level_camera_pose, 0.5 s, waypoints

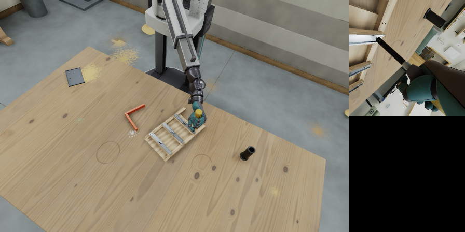R 133 800 443, -64 13 -76, 77 22 -60, 0, tips 36 64 103, 19 32 74, 5 29 74, -8 26 68, -20 28 67. Base. Camera 943, 6 84 54, 100 -7 0
R533700361436513424577522440000t500500500i500500500m500500500r500500500l500500500 B500500500

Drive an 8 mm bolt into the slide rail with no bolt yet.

R533700361436514424577522440000t499501499i502499493r500500493l502500485
